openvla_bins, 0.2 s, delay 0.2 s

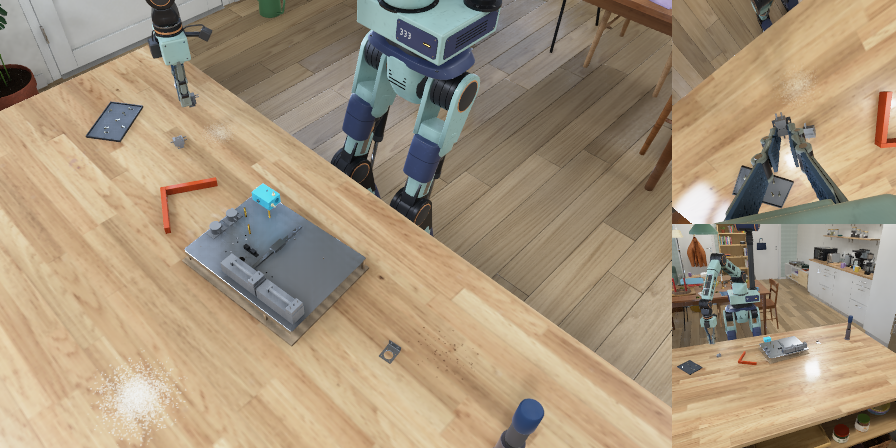R -382 -321 1474, -1 66 75, 41 69 -60, 15. Base. Camera 1765, 0 -66 -75

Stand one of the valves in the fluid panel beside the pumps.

141 149 105 128 143 145 0 128 128 128
